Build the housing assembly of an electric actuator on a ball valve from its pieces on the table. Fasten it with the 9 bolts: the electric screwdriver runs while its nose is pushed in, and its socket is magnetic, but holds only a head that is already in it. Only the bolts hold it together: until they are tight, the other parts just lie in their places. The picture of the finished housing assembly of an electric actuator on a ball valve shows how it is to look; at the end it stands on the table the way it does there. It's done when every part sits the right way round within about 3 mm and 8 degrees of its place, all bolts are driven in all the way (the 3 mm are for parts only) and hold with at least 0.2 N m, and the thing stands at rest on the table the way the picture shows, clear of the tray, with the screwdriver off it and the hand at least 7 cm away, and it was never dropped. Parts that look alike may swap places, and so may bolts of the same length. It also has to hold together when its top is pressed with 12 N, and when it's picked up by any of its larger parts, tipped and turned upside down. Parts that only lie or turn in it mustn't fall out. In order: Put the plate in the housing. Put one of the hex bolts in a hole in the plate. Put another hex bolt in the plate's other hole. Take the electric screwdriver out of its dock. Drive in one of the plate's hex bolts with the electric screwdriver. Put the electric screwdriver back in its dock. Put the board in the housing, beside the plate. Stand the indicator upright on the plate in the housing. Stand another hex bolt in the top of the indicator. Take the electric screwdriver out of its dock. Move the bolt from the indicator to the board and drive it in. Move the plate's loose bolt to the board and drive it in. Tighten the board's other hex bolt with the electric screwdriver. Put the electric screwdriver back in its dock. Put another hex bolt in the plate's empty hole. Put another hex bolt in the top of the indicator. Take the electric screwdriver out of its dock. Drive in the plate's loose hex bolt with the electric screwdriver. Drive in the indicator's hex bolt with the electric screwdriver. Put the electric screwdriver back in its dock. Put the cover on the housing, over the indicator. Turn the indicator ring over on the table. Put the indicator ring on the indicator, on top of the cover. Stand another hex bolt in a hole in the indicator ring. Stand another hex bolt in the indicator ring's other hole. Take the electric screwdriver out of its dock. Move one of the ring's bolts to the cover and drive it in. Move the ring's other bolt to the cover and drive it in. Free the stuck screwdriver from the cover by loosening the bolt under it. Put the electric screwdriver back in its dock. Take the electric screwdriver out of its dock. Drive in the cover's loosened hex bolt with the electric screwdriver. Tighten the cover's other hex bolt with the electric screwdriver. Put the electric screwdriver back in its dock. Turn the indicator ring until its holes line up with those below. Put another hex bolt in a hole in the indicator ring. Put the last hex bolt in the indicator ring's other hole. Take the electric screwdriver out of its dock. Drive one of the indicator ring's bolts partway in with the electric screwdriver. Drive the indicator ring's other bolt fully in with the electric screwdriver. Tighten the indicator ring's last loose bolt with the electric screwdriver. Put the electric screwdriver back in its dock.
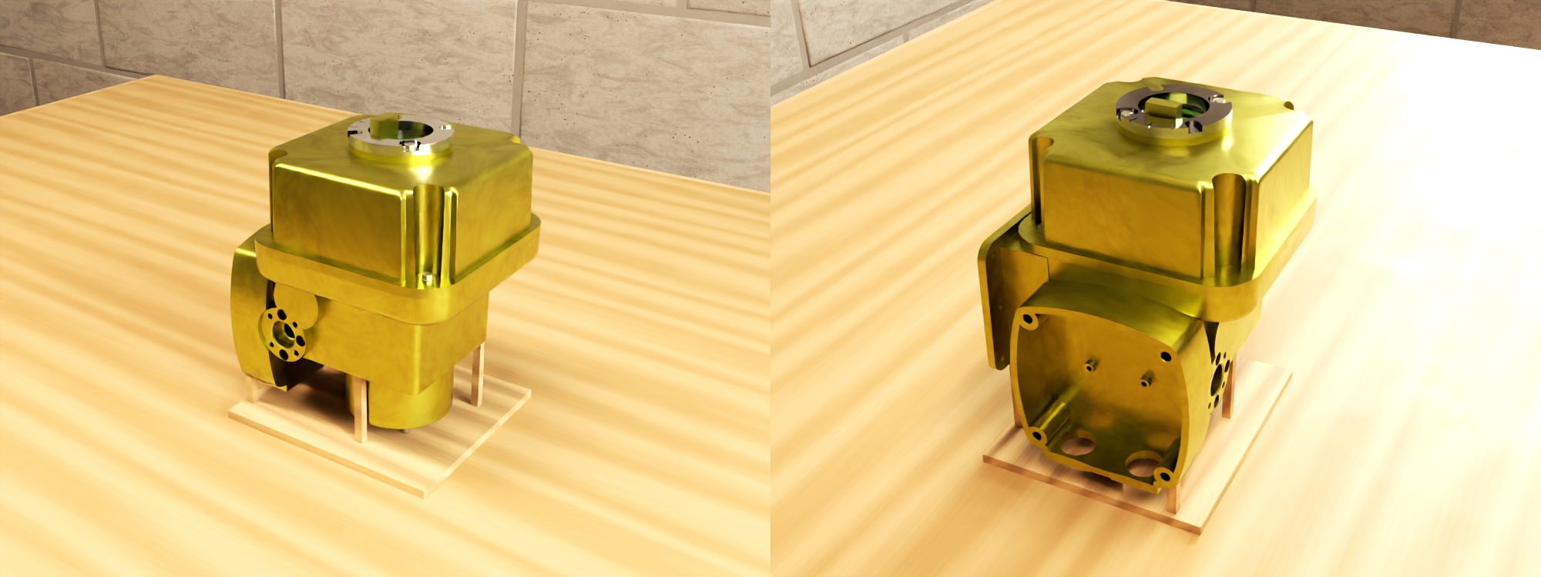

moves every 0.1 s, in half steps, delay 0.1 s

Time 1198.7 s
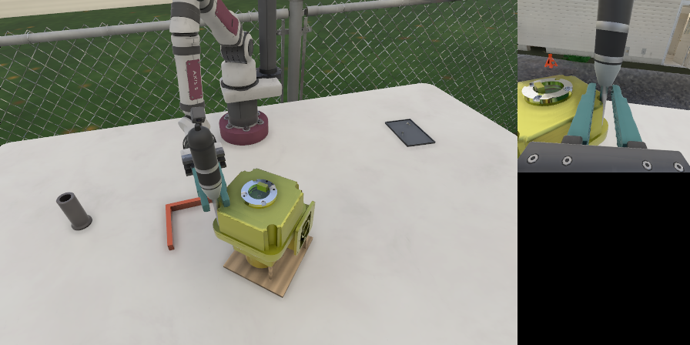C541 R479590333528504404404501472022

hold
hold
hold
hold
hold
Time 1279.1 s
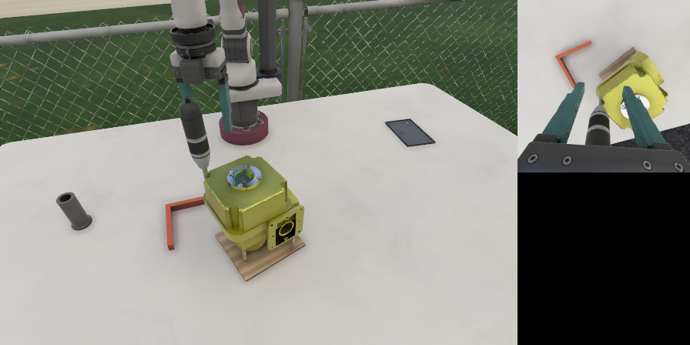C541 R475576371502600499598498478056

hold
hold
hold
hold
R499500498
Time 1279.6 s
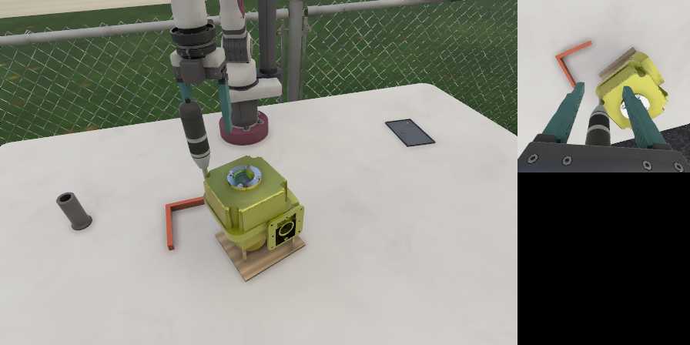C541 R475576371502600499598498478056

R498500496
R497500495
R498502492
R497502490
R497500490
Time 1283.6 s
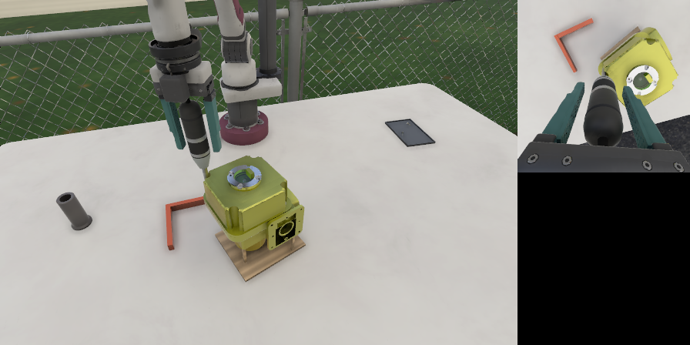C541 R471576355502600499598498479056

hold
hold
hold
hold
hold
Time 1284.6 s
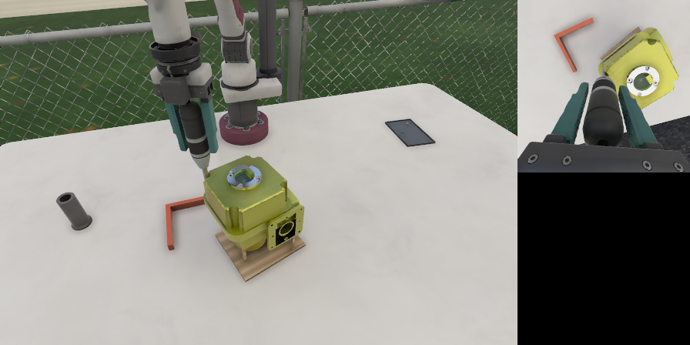C541 R471577355502600499598498479044

hold
hold
R498500501
hold
hold
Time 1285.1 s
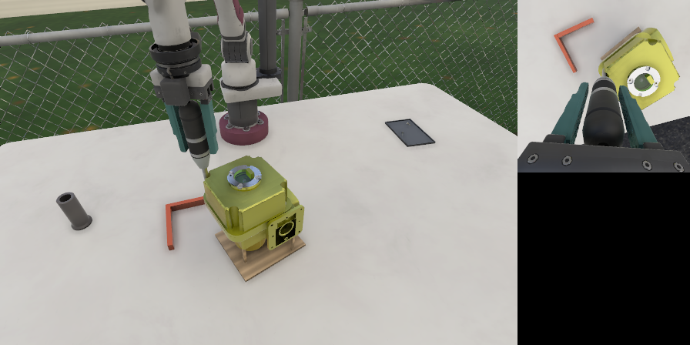C541 R471577356502600499598498479044

hold
hold
hold
hold
hold
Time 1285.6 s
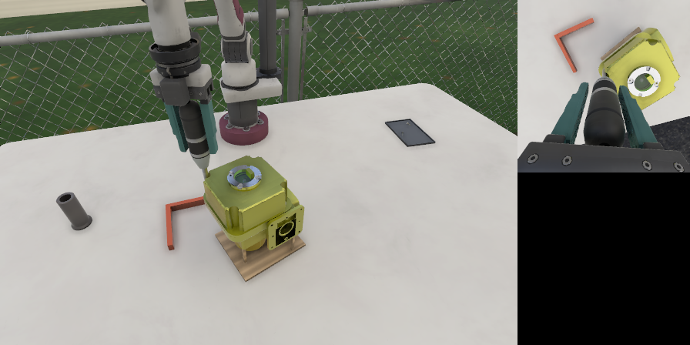C541 R471577356502600499598498479044

hold
hold
hold
hold
hold
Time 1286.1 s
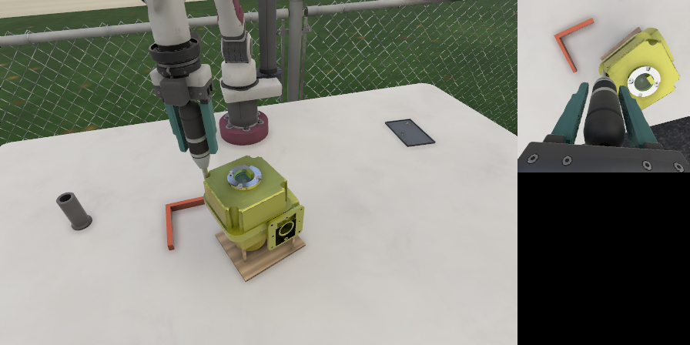C541 R471577356502600499598498479044

hold
hold
hold
hold
hold
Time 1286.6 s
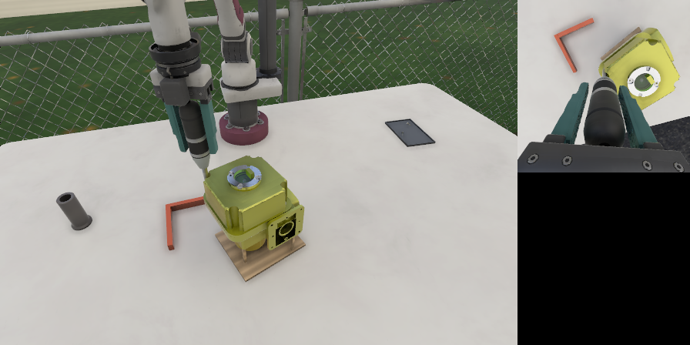C541 R471577356502600499598498479044

hold
hold
hold
hold
hold
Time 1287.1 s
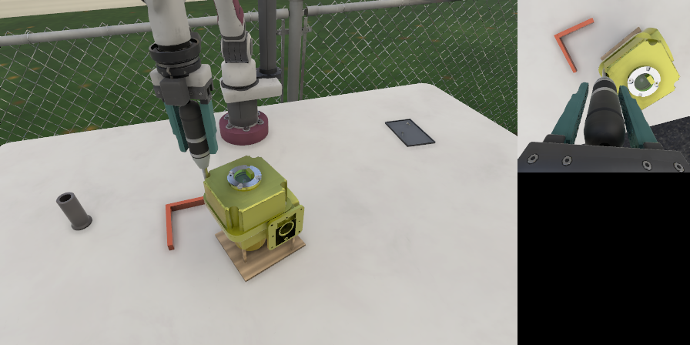C541 R471577356502600499598498479044

hold
hold
hold
hold
hold
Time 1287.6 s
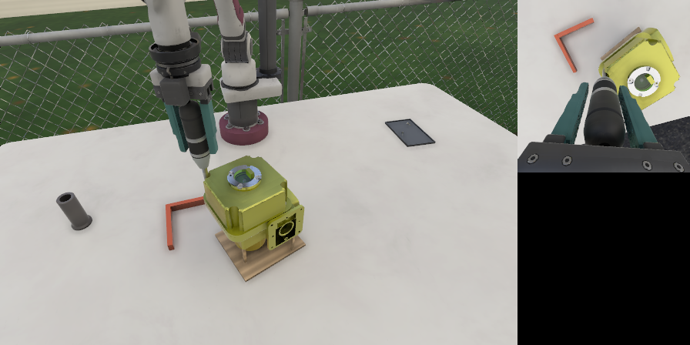C541 R471577356502600499598498479044

hold
hold
hold
hold
hold
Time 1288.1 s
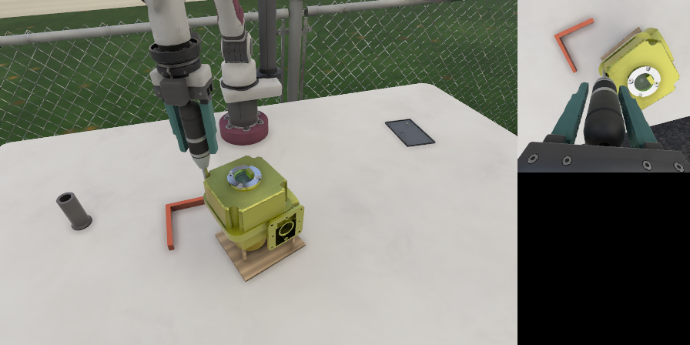C541 R471577356502600499598498479044

hold
hold
hold
hold
hold
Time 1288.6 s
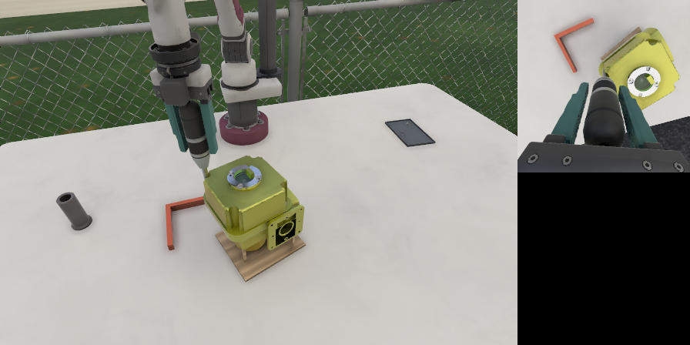C541 R471577356502600499598498479044

hold
hold
hold
hold
hold
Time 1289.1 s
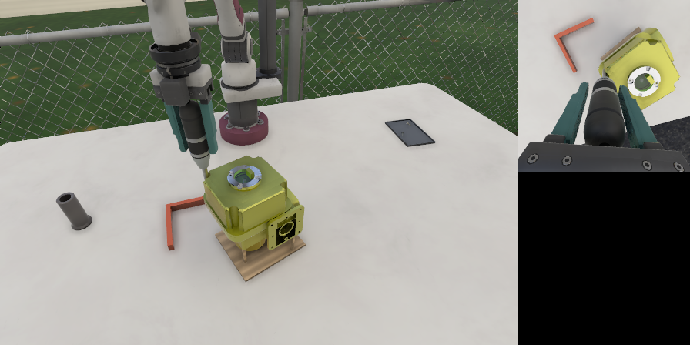C541 R471577356502600499598498479044

hold
hold
hold
hold
hold
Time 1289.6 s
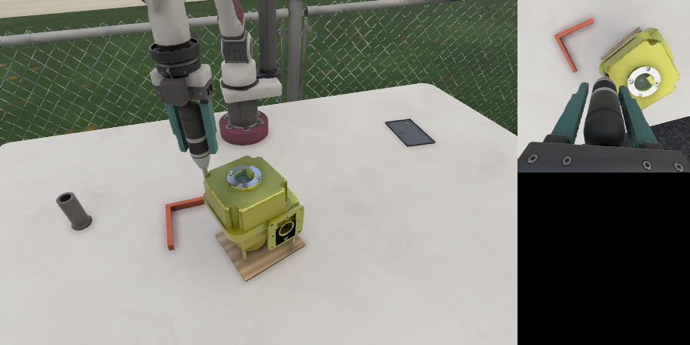C541 R471577356502600499598498479044

hold
hold
hold
hold
hold
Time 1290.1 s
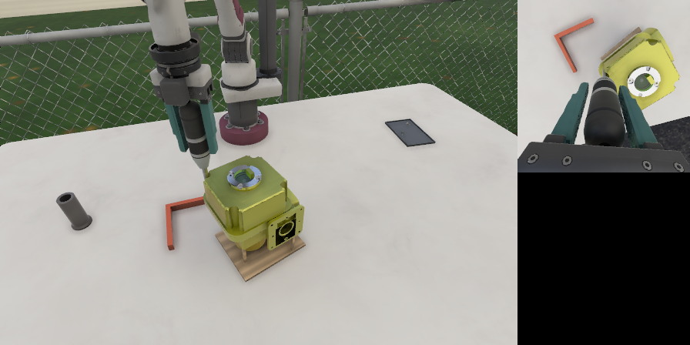C541 R471577356502600499598498479044

hold
hold
hold
hold
hold
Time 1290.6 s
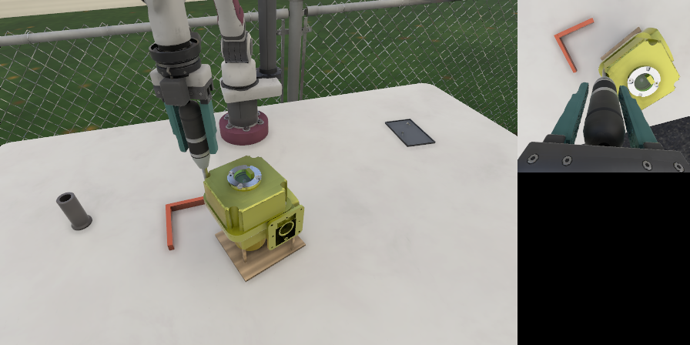C541 R471577356502600499598498479044

hold
hold
R502500499500512500505
R502500499500548500500
R502500499502580499500
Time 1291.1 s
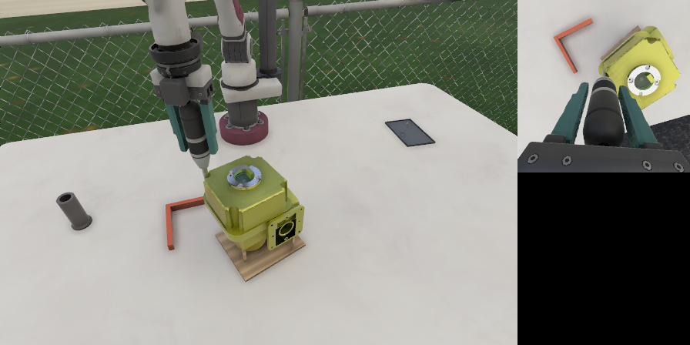C541 R471577355502600499594498466048

R500500500502594499500
R500500500502594499497
R500500500503596501500
R500500500503596501500
R500500500502596499500
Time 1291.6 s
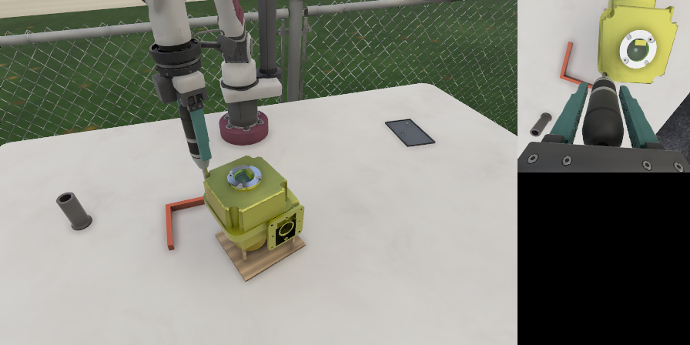C541 R471577356502600500535500406046

R500500500502596499500
R502500499502596499500
R502500499500596500500
R500500500500596500500
R500500500502596499500
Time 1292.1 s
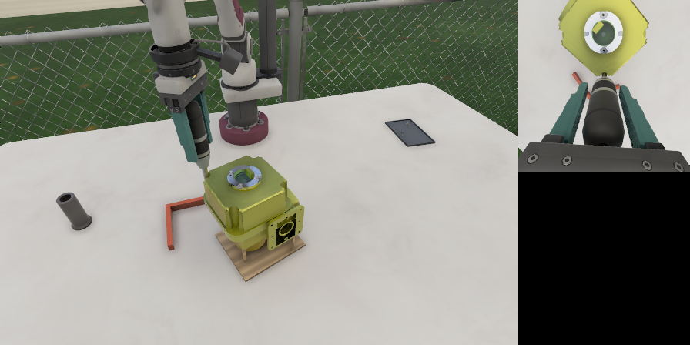C541 R471577356503600500451502413046

R500500500502596499500
R500500500503596501500
R500500500503596501500
R502500499502584499500
R500500500500550500500
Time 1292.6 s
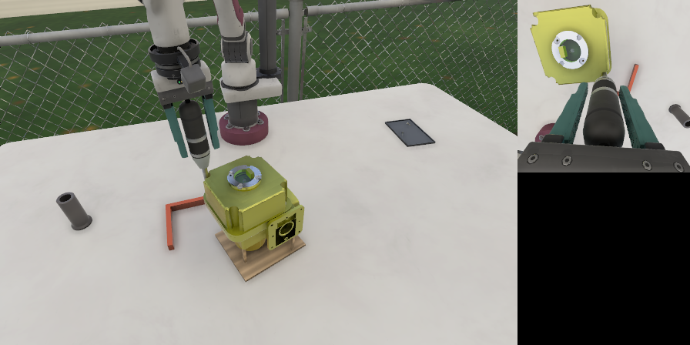C541 R471577356504600501402504479046

hold
R500500500500502500500
hold
hold
hold
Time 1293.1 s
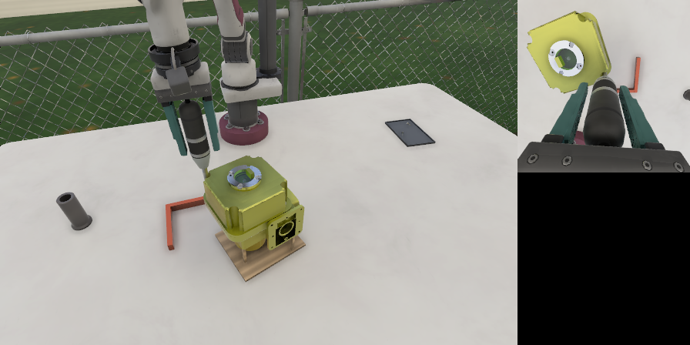C541 R471577356504600501401504487046

hold
hold
hold
hold
hold
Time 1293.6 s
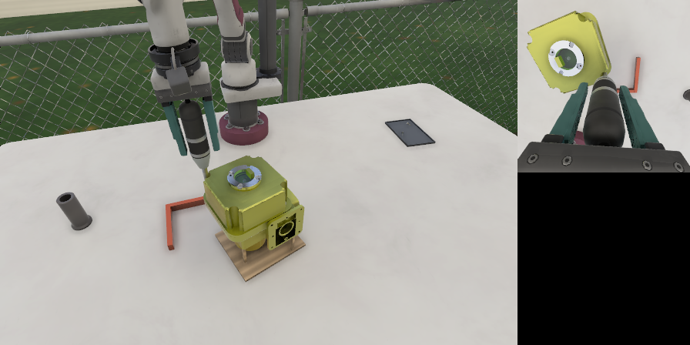C541 R471577356504600501401504486046

hold
hold
hold
hold
hold
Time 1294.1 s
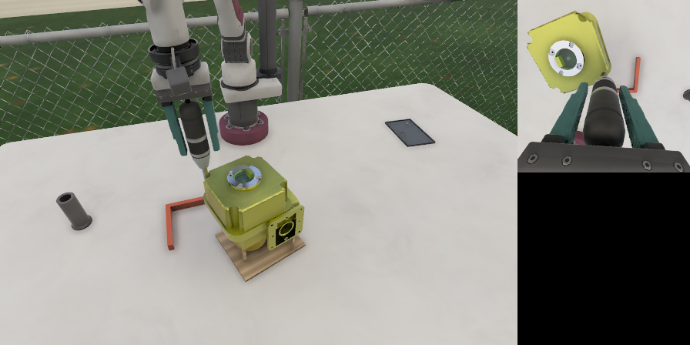C541 R471577356504600501401504486046

hold
hold
hold
hold
hold
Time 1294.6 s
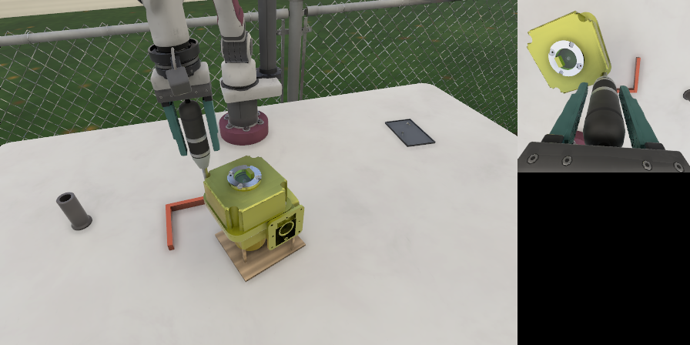C541 R471577356504600501401504486046

hold
hold
hold
hold
hold
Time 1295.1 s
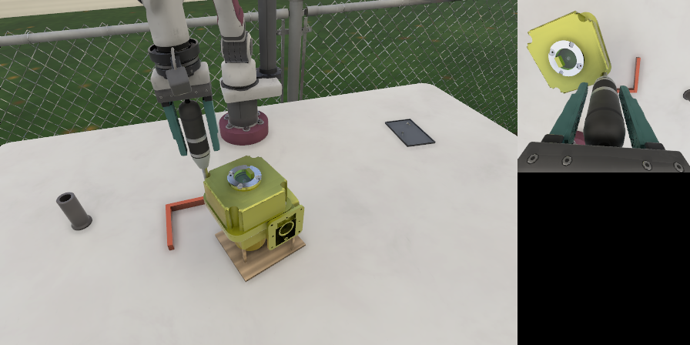C541 R471577356504600501401504486046

hold
hold
hold
hold
hold
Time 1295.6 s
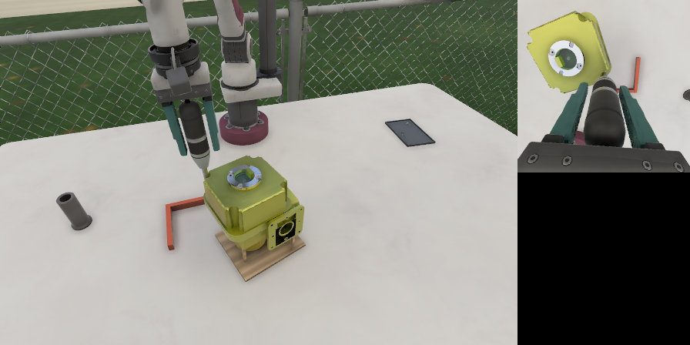C541 R471577356504600501401504486046

hold
hold
hold
hold
hold
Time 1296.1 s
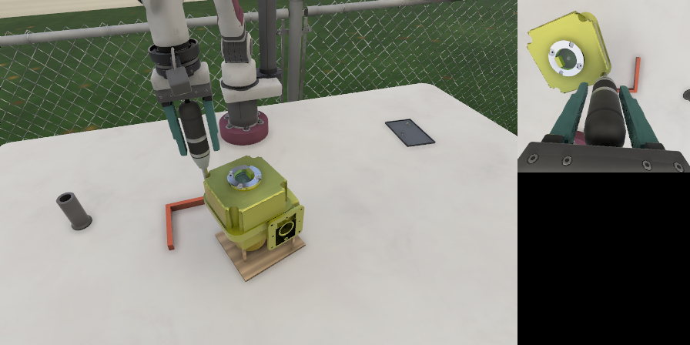C541 R471577356504600501401504486046

hold
hold
hold
hold
hold
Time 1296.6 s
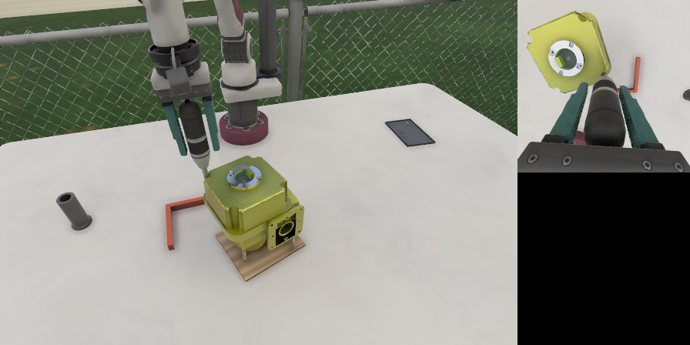C541 R471577356504600501401504486046

hold
hold
hold
hold
hold
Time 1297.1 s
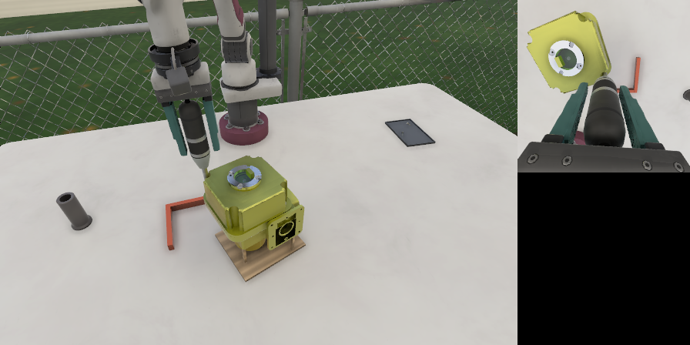C541 R471577356504600501401504486046

hold
hold
hold
hold
hold
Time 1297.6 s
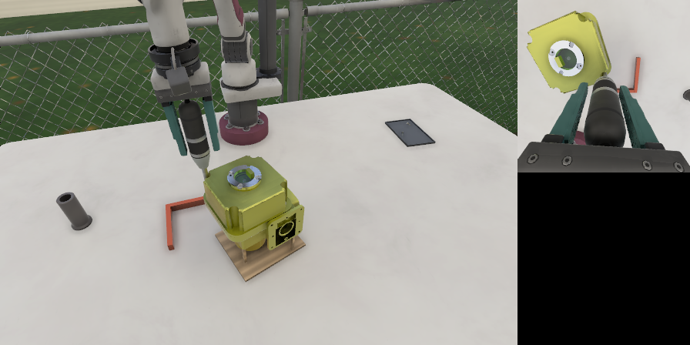C541 R471577356504600501401504486046

hold
hold
hold
hold
hold
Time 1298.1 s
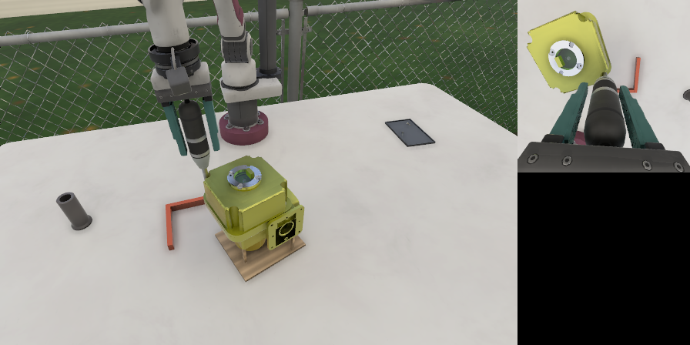C541 R471577356504600501401504486046

hold
R500500500500500500460
R500500500500500500460
R500500500500500500460
R500500500500500500462
